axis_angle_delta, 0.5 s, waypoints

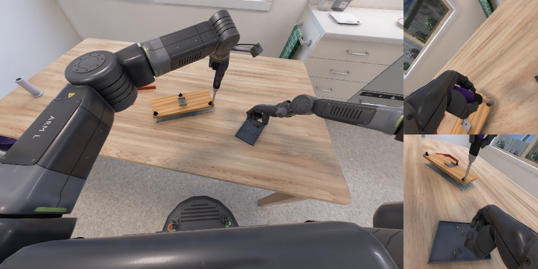R 481 -270 35, -13 28 -95, 87 49 2, 2, tips 17 35 106, 18 59 107, 6 43 74, -10 40 66, -22 39 60. L 601 -109 200, -1 11 -99, -96 29 5, 22, tips 14 -26 124, 23 -61 124, 5 -64 125, -10 -43 56, -22 -42 51. Base. Head -3 53. Camera 106 -7 558, 53 -3 -85, -6 -100 0

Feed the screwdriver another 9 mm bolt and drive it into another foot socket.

right position: 0.1 0.0 0.0; rotation: 0.27 0.96 0.00 0.1; gripper: 0.1; thumb: 0.0 0.0 0.0; index: 0.0 0.0 0.0; middle: 0.0 0.0 0.0; ring: 0.0 0.0 -0.1; little: 0.0 0.0 0.0
left position: 0.0 0.1 -1.0; rotation: 0.38 0.90 0.21 0.5; gripper: 0.7; thumb: 0.1 -3.1 -1.2; index: -0.2 1.3 -0.5; middle: 0.0 1.4 -0.6; ring: 0.0 0.0 0.0; little: 0.1 0.1 0.0
base: 0.0 0.0 0.0
